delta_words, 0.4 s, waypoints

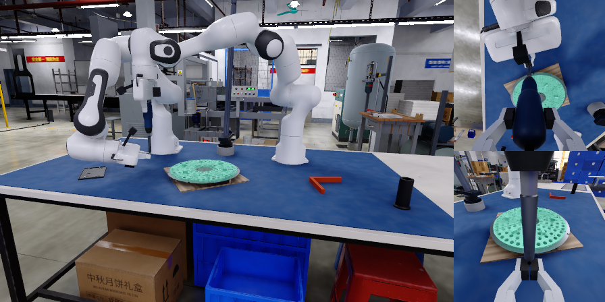R -317 278 1009, 95 17 26, 26 0 -97, 2. L -309 89 1012, 0 100 0, -2 0 100, 36. Camera 380, 0 24 97, 100 -1 0

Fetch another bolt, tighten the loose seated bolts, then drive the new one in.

R up 2 tipaway 0 close 2 L down 6 tipaway 0 close 9
